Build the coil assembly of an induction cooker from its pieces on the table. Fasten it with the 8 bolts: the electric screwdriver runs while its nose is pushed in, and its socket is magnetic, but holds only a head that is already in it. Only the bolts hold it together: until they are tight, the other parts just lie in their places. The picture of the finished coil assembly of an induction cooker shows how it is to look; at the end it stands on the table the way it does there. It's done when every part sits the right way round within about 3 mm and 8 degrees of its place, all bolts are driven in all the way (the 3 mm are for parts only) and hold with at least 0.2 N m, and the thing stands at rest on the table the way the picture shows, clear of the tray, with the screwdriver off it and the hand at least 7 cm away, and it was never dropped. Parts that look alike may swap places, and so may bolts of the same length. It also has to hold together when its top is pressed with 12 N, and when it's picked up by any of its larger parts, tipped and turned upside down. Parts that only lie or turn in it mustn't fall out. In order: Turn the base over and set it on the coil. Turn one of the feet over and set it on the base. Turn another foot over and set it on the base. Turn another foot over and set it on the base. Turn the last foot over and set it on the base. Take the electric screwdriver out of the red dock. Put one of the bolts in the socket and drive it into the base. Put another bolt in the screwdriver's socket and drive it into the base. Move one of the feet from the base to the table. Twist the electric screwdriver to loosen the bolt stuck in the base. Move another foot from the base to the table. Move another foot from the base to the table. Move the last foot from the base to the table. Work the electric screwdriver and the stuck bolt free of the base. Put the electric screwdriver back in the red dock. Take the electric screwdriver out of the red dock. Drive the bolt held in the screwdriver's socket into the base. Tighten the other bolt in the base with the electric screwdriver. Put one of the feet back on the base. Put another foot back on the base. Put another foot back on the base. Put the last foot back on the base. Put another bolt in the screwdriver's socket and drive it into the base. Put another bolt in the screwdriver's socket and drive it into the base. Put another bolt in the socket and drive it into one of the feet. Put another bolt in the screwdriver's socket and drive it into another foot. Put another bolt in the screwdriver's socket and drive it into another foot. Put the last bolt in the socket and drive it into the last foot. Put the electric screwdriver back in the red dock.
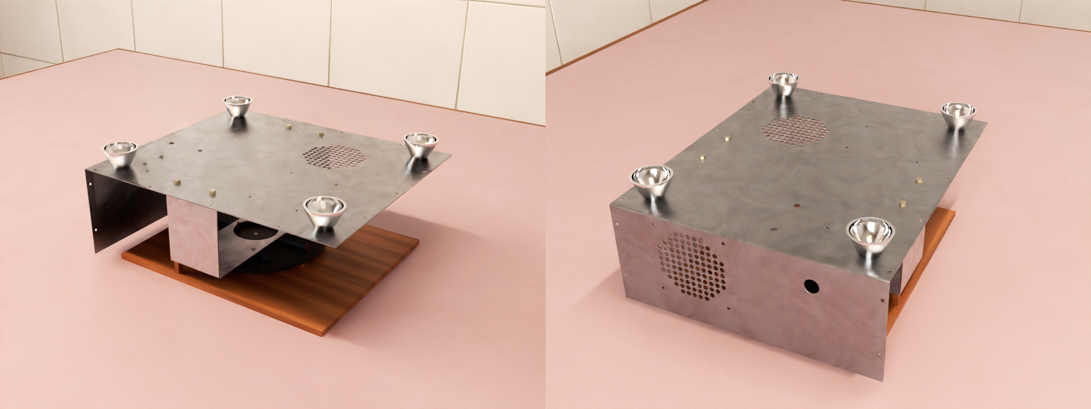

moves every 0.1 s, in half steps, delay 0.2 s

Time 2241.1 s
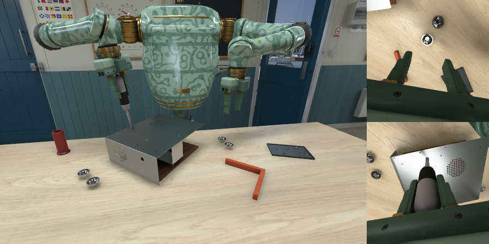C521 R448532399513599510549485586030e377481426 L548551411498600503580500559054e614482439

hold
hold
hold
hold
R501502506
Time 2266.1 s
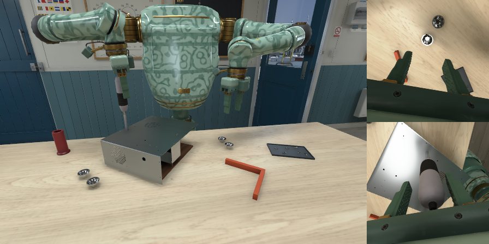C521 R451531397503599514459489591060e383476418 L548551411498600503580500559054e614482439

hold
hold
hold
hold
hold
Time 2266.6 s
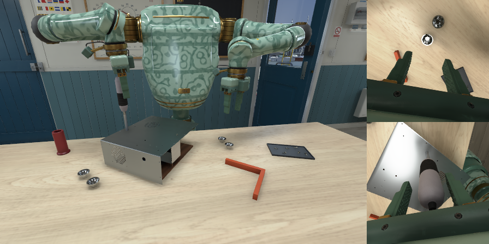C521 R451531397503599514459489591060e383476418 L548551411498600503580500559054e614482439

hold
hold
hold
hold
hold
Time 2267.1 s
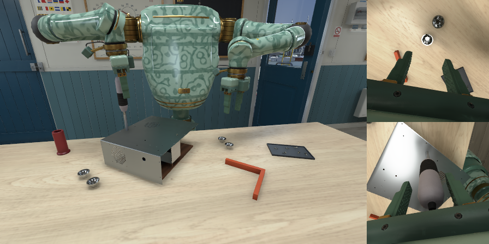C521 R451531397503599514459489591060e383476418 L548551411498600503580500559054e614482439

hold
hold
hold
hold
hold
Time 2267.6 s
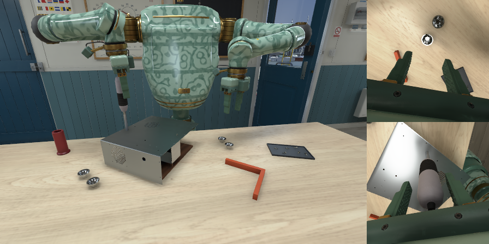C521 R451531397503599514459489591060e383476418 L548551411498600503580500559054e614482439

hold
hold
hold
hold
hold
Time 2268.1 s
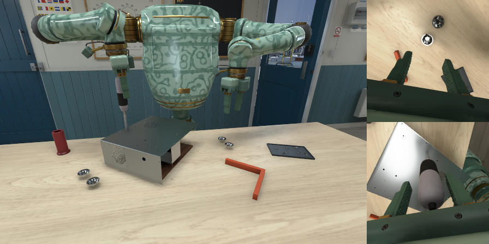C521 R451531397503599514459489591060e383476418 L548551411498600503580500559054e614482439

hold
hold
hold
hold
hold
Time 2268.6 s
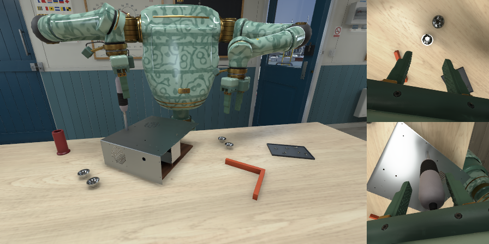C521 R451531397503599514459489591060e383476418 L548551411498600503580500559054e614482439

hold
hold
hold
hold
hold
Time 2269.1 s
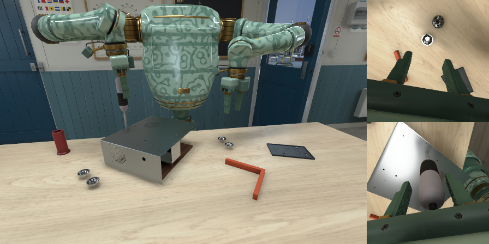C521 R451531397503599514459489591060e383476418 L548551411498600503580500559054e614482439

hold
hold
hold
hold
hold
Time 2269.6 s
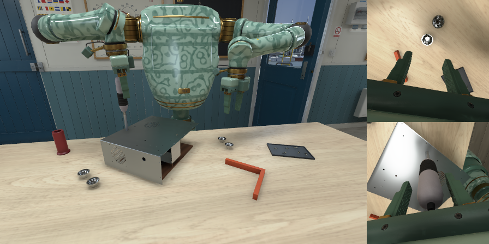C521 R451531397503599514459489591060e383476418 L548551411498600503580500559054e614482439

hold
hold
hold
hold
hold
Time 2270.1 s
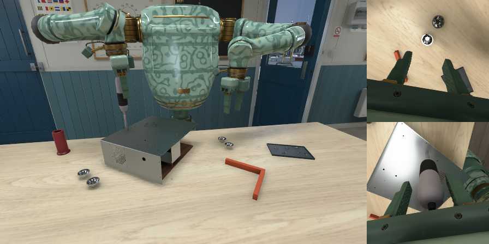C521 R451531397503599514459489591060e383476418 L548551411498600503580500559054e614482439

hold
hold
hold
hold
hold
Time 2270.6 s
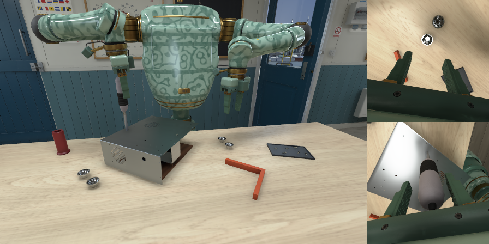C521 R451531397503599514459489591060e383476418 L548551411498600503580500559054e614482439

hold
hold
hold
hold
hold
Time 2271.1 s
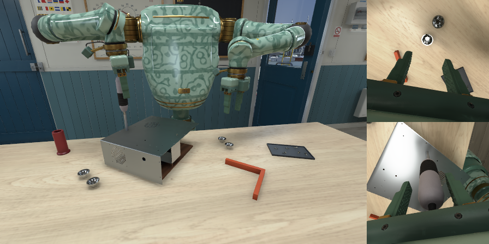C521 R451531397503599514459489591060e383476418 L548551411498600503580500559054e614482439

hold
hold
hold
hold
hold
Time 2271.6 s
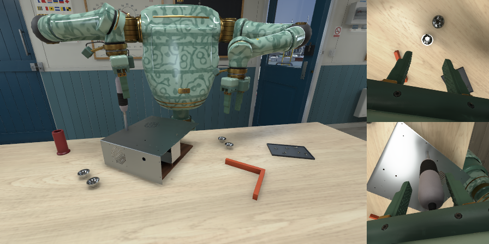C521 R451531397503599514459489591060e383476418 L548551411498600503580500559054e614482439

hold
hold
hold
hold
hold
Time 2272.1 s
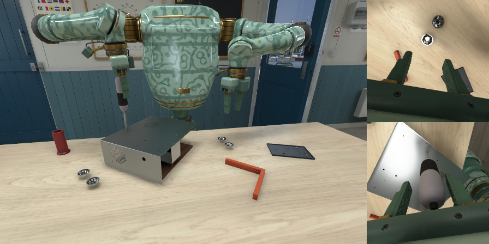C521 R451531397503599514459489591060e383476418 L548551411498600503580500559054e614482439

hold
hold
hold
hold
hold
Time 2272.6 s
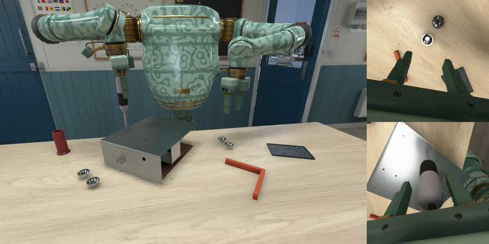C521 R451531397503599514459489591060e383476418 L548551411498600503580500559054e614482439

hold
hold
hold
R500500500500500500494
R498500501498510501500
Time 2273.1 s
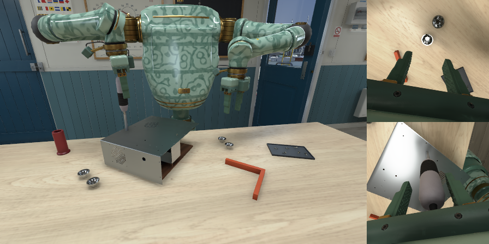C521 R451531397503599514459489591060e383476418 L548551411498600503580500559054e614482439

R496502500498524504500
R494502501500532507500
R494502501500536507500
R495504499497536507500
R494504501498536508500
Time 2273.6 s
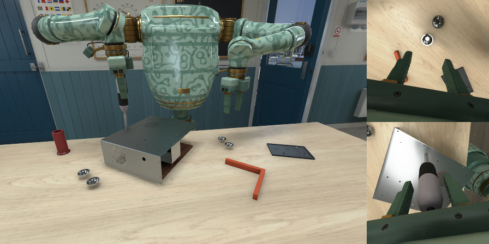C521 R450531397501599512485488598054e382477419 L548551411498600503580500559054e614482439

R492504502498536508500
R494504501497536507500
R496504500497536507500
R496504500497536507500
R496504500497536507500
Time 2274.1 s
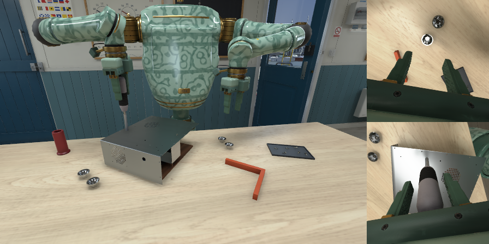C521 R448533397498599510517491598054e382478419 L548551411498600503580500559054e614482439

R497502499498536504500
R500498500499534503500
R500498500499536503500
R501500502499536503500
R499500503498536504500
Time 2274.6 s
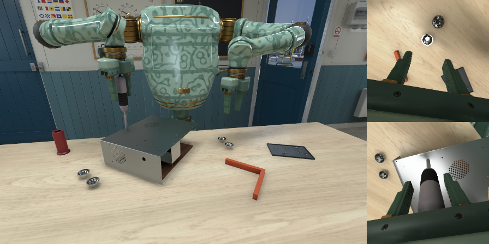C521 R448533396498600509553493585054e382480419 L548551411498600503580500559054e614482439

R499498503498536504500
R499498503499536503500
R501498502499534503500
R500498500500536504500
R500500500500536504500
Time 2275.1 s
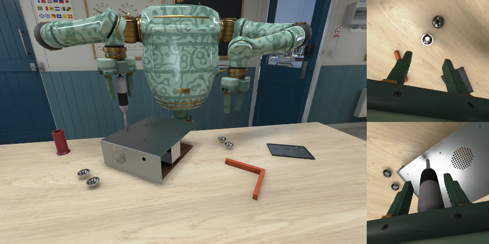C521 R448533397498600509576496564054e382482420 L548551411498600503580500559054e614482439

R501500502499536503500
R501500502498534504500
R500498500498534504500
R500498500499526503500
hold
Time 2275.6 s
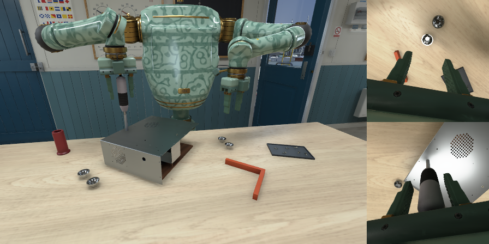C521 R448533397497600509594500534054e383483420 L548551411498600503580500559054e614482439

R499500503500502500500
hold
hold
hold
hold
